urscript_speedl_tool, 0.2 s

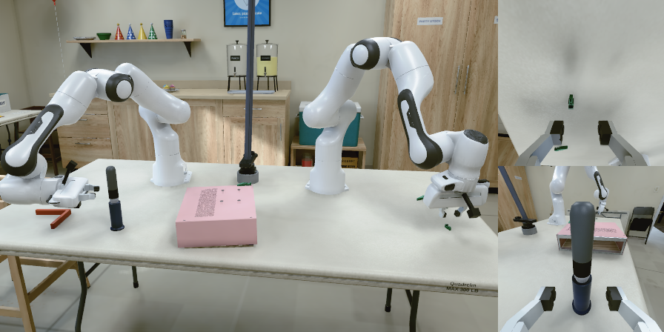R -532 479 1281, 98 9 16, 16 0 -99, 59. L 659 547 1229, -4 98 20, -99 -1 -14, 40. Camera 617, 0 29 96, 100 1 0

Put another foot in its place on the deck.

speedl(in_tool([0.000, 0.000, 0.000, 0.00, 0.00, 0.00]), a=5) # right
rq_move(66) # right
speedl(in_tool([0.047, -0.058, 0.000, -0.02, -0.02, -0.18]), a=5) # left
rq_move(128) # left
